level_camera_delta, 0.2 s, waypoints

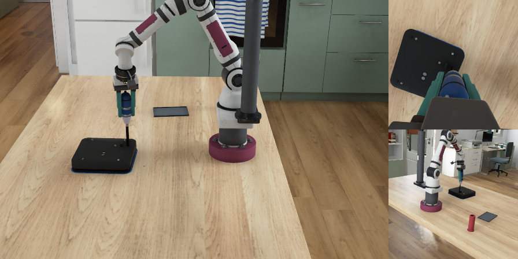R -227 728 1769, -3 99 14, 97 0 26, 33. Camera 893, 0 41 91, 100 -1 0

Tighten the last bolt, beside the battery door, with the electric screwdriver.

R501493500500500500467
